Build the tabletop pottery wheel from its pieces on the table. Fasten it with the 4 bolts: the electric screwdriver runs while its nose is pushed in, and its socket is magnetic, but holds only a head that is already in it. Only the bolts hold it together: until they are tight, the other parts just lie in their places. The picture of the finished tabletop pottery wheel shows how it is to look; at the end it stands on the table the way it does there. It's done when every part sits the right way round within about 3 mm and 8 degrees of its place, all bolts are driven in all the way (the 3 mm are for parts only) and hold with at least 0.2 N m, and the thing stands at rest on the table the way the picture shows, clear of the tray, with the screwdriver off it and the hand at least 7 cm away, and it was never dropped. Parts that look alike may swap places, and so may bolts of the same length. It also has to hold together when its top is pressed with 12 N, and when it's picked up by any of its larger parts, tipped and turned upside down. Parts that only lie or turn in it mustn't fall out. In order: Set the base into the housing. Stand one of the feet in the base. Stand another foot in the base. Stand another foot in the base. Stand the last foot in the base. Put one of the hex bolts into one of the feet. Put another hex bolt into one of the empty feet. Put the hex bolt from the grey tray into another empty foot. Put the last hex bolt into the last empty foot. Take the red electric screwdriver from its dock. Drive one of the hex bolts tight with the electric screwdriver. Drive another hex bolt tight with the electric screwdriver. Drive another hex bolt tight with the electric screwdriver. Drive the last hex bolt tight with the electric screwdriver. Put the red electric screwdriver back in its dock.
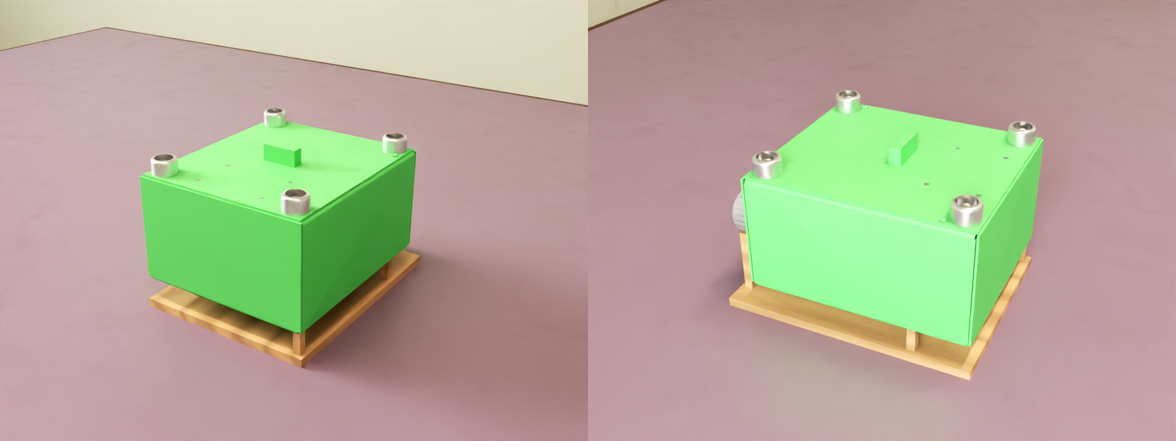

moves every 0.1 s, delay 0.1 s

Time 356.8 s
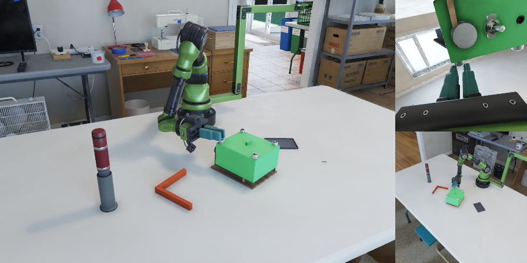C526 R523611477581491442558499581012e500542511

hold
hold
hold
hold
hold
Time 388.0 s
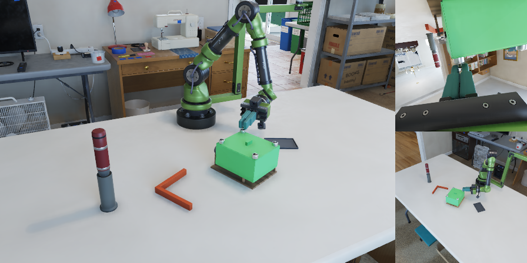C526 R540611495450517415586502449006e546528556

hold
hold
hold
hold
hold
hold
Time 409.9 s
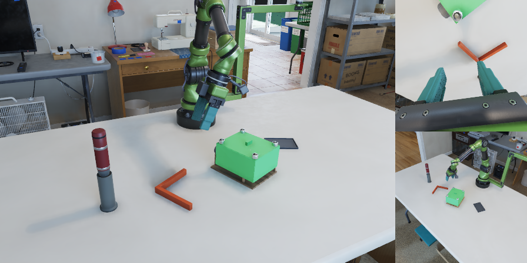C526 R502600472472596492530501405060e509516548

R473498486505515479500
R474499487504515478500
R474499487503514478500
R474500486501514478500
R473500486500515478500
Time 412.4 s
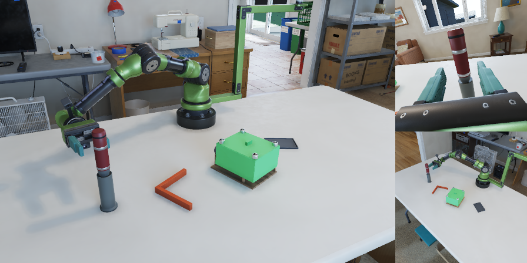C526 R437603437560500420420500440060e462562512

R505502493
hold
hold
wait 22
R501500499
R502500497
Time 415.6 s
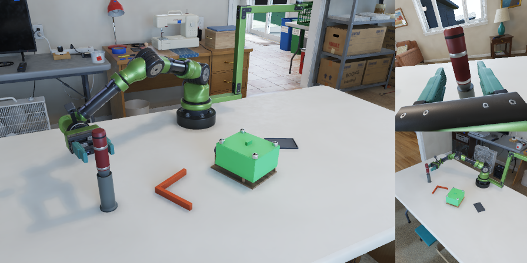C526 R442603431560499420420500440060e465564510

R509500488
R507500490
R505499494
R503500497500500500460
R501500499500500500460
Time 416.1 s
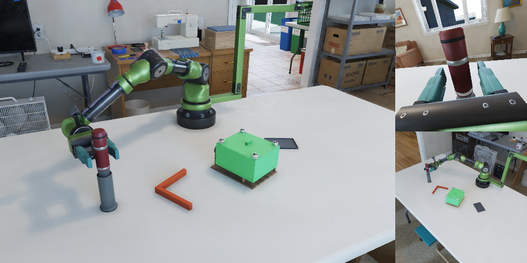C526 R445603426560499420420500440060e467564508

R500500500500500500460
hold
hold
R500500500500500500460
R500500500500500500466
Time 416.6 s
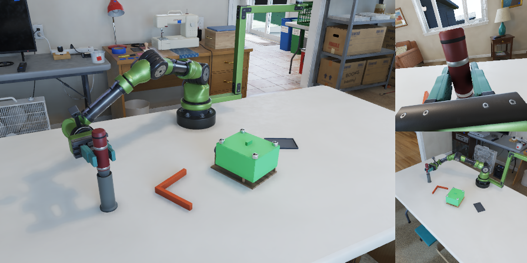C526 R446603426560499420420500440034e467564508

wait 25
R500499500
R500497499
R500493499
R500485500
R500478500
R500470500
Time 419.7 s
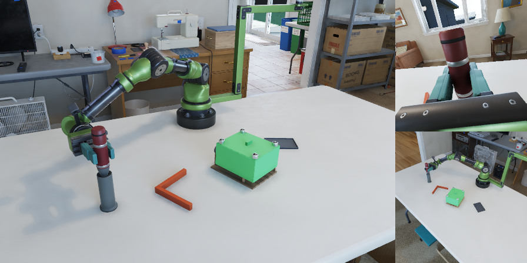C526 R446599426560500420420500440034e468561509

R500463501
R500458500
R502457501
R509461505500498500500
R518468511500495500500
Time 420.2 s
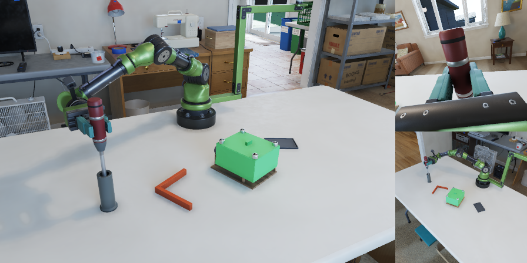C526 R446579426560500420420500440034e472549514

R529477518499492500500e515479508
R538485524499489500500
R544491528499487501500
R546494530499486501500
R546496531499486500500
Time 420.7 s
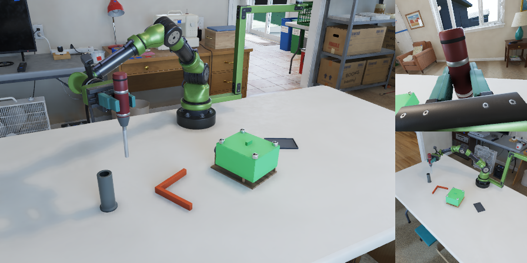C526 R463569436572500430430499428034e479539519

R546496530499486500500
R546497530499486501500
R545499530499486501500
R545500530499486501500
R546501530499486500500
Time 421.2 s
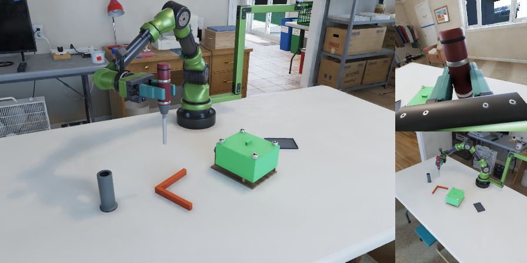C526 R487568453586500450450497414034e485528528

R546501530499486500500
R546502530499486500500
R545504530499486500500
R543506529499487500500
R538507525499489500500
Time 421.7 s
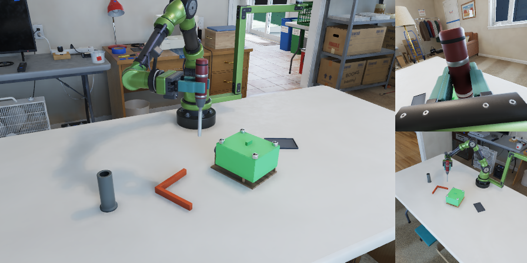C526 R512569469596500473473495404034e491522536

R531508520499491500500
R521508514499494500500
R513508509500496500500
R506506505
R503504502500499500500
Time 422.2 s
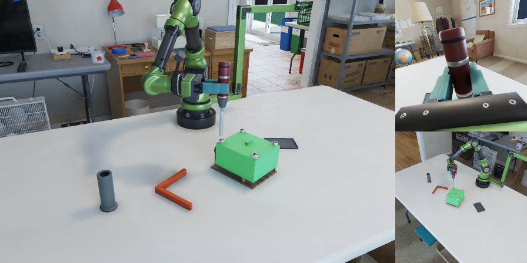C526 R527573479599500487487494401034e494521538

R502502501500499500500
hold
hold
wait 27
R500501501
R500503501
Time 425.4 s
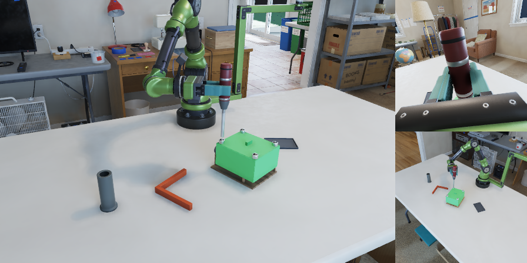C526 R527574479599500488488494401034e494521537

R500504500
R500504500
R500504500
R500504500
R500505500
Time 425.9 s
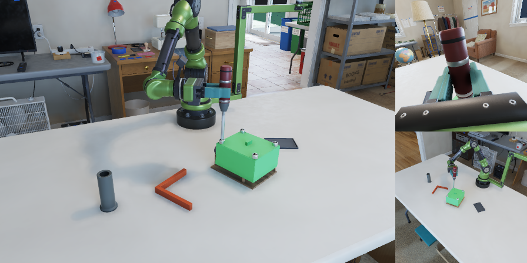C526 R527576479599499488488493401034e494522536

hold
R500503501
hold
R500503501
hold
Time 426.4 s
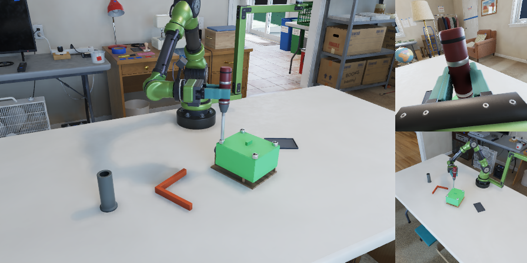C526 R527577479599499488488493401034e494522536

R500503501
R500504501
hold
hold
hold
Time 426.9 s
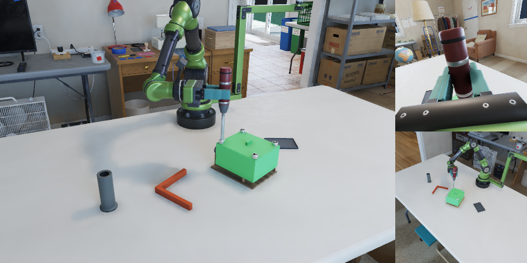C526 R527577479599499488488493401034e494522535

hold
R500504501
hold
hold
hold
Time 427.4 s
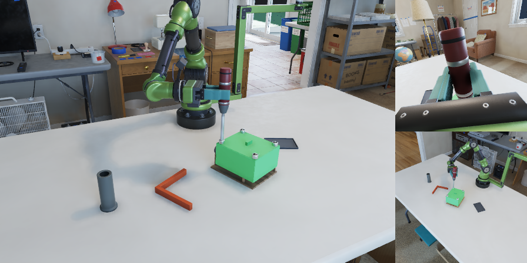C526 R527578479599499488488492401034e494522535

hold
hold
R501504501
hold
hold
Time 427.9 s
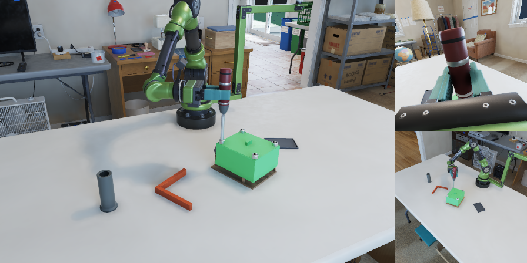C526 R527578479599499488488493401034e494522535

hold
hold
hold
R500504501
hold
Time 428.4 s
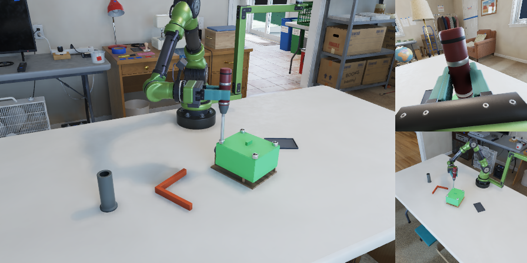C526 R527578479599499488488492401034e494522535

hold
R501503500502500500500
R500503500503500500500
R500503499
R500504498503499500500
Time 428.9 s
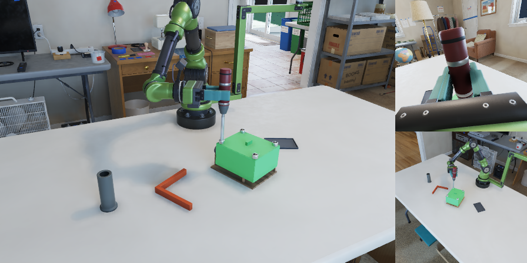C526 R527578479599499487487494401034e494523535

R500504498503499500500
R499504498503500500500
R499503497503500500500
R499503498503500500500
R500504498
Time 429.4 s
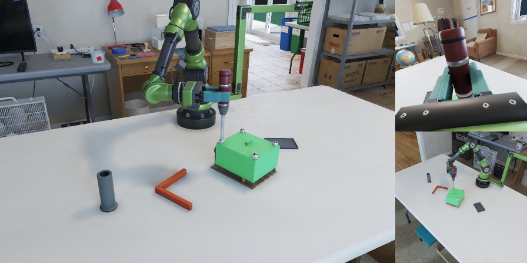C526 R527578477599499488488499401034e493523533

hold
R500503499501500500500
hold
hold
hold
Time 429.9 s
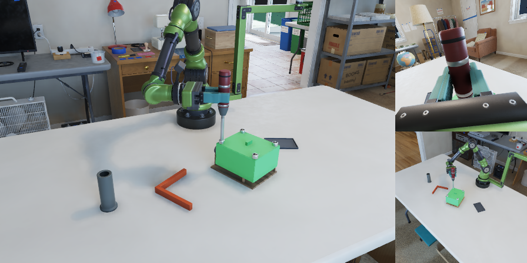C526 R527578476599499488488500401034e493524533

R500504501
hold
hold
hold
hold
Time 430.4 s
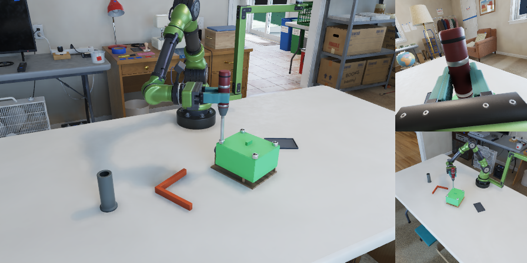C526 R527579476599498487487500401034e493524533

hold
hold
R500504500
hold
hold
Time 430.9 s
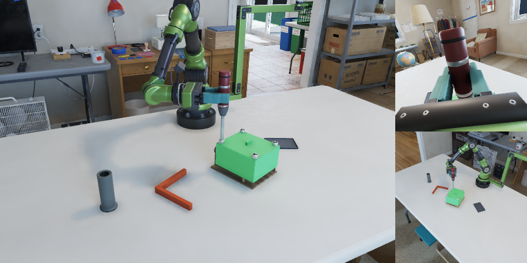C526 R527579476599498488488500401034e493524532

hold
hold
hold
hold
R500504500
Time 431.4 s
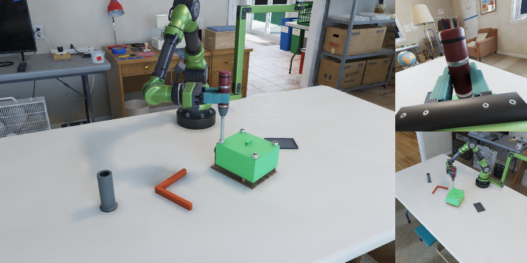C526 R527579476599499488488500401034e493524532

hold
R500503500
hold
hold
R500504501
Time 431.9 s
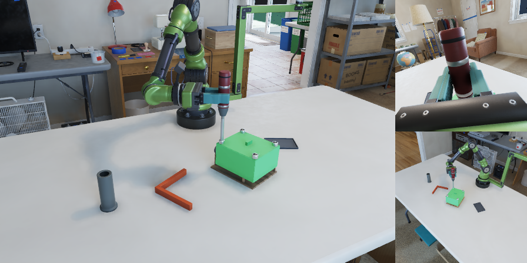C526 R527579476599499488488500401034e493524532

hold
hold
hold
hold
hold
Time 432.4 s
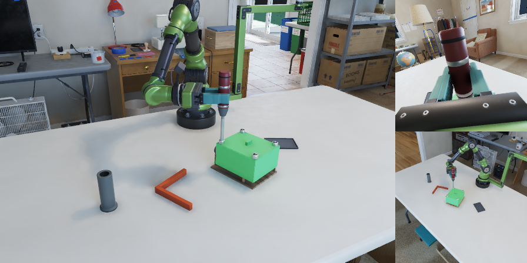C526 R527579476599498488487500401034e493524532

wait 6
Re485500504
hold
hold
hold
hold
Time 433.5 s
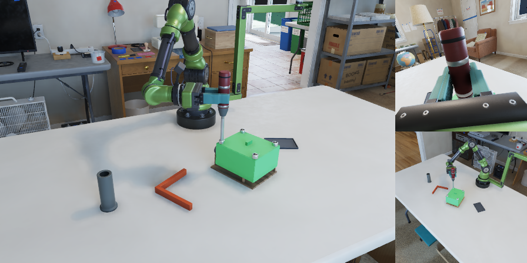C526 R527579476599498488488500401034e490524534

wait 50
R500503500
R500501500
R500499500
R500496501
R500494501
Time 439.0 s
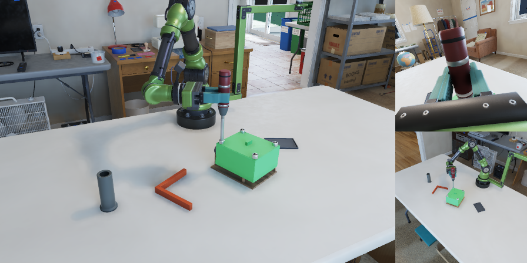C526 R527578476599499488488500401034e490523534

R500491500
R503489503
R508490507
R516493514
R523495521501500500500
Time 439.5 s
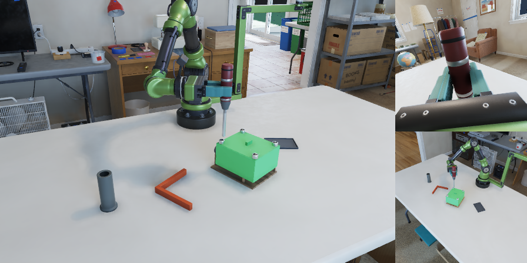C526 R530574480599499488488500401034e493520539

R528496527
R530498529501499501500
R527500525
R520502519501500500500
R512503511
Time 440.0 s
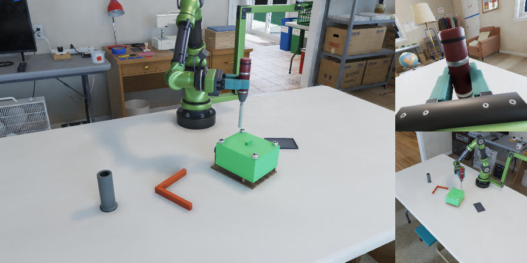C526 R545573493599500488488502401034e498515551

R505502505
hold
R500500500
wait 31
R500501500
R499502500
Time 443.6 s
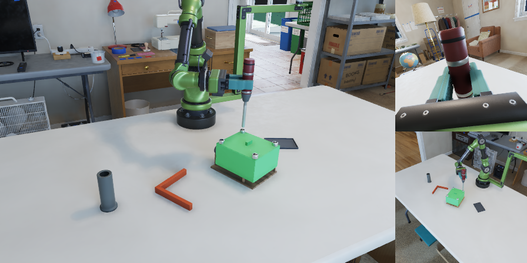C526 R546574494599500488488502401034e499515551

R499503500
R500503500
R500504500
R500504500
R500503500
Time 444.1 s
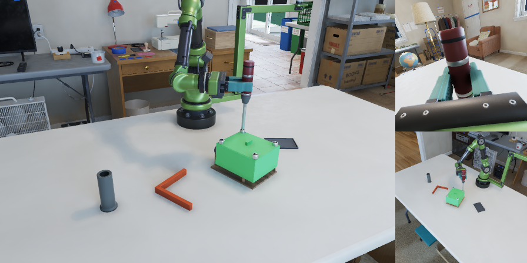C526 R546576494599500488488502401034e498516549

R500504501
hold
hold
hold
R501503500
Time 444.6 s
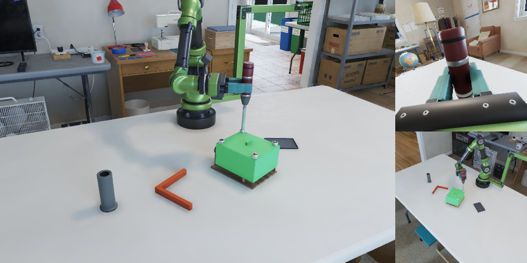C526 R546577494599500488488502401034e498516549

hold
hold
R500502500
R500503500
hold
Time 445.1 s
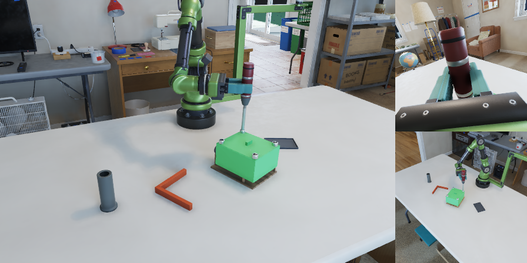C526 R546577494599500488488503401034e498516548

hold
hold
hold
R500503501
hold
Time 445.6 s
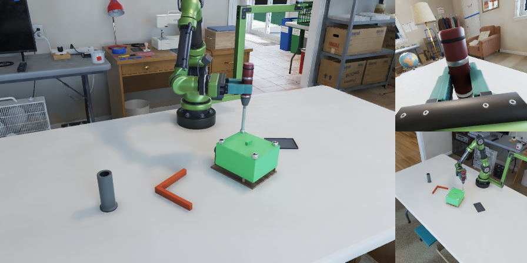C526 R546578494599500488488503401034e498516548

hold
R501503500
hold
hold
hold
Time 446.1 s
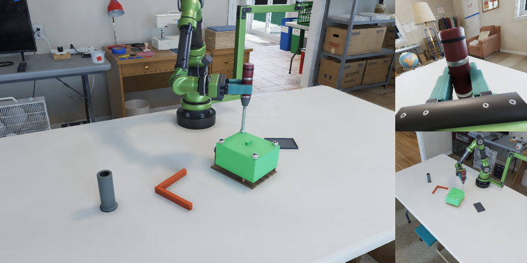C526 R546578494599500488488503401034e498516548

hold
R500503501
hold
hold
R501503500
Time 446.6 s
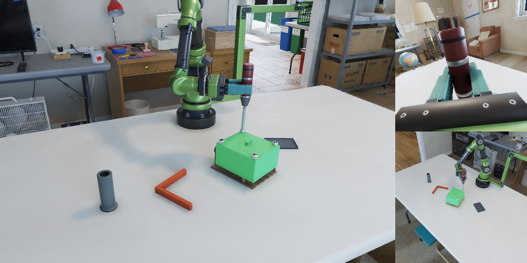C526 R546578494599500488488502401034e498516548

hold
hold
hold
R500503501
hold
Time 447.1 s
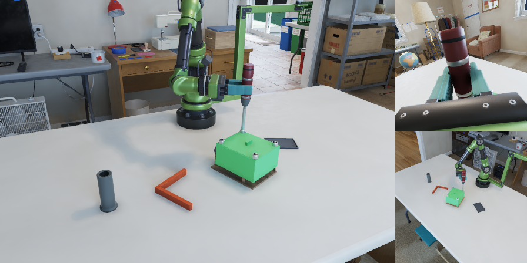C526 R546578494599500488488503401034e498516547

hold
R500503501499500500500
R500503502
R500502502
R500503502499499500500
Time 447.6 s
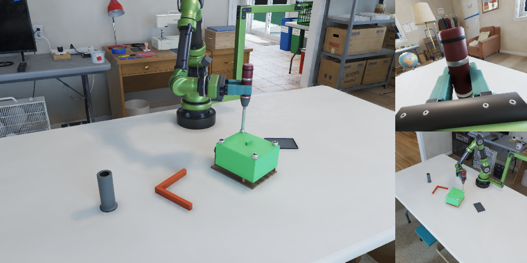C526 R545578495599499487487502401034e498516547

R499503502
R500503502499500500500
R500503502
hold
R500503501
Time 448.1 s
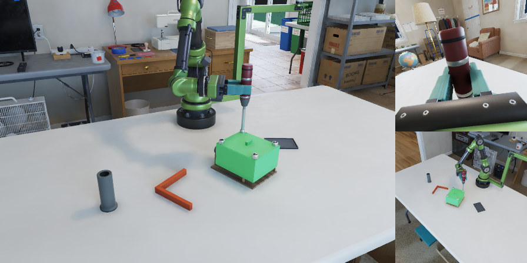C526 R545578495599498487487500401034e498516547

hold
hold
hold
R500504501
hold
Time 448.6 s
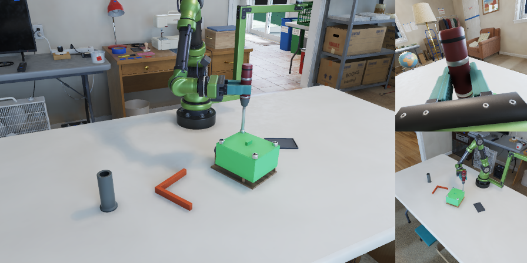C526 R545579495599498487487500401034e498516547

hold
hold
hold
hold
hold
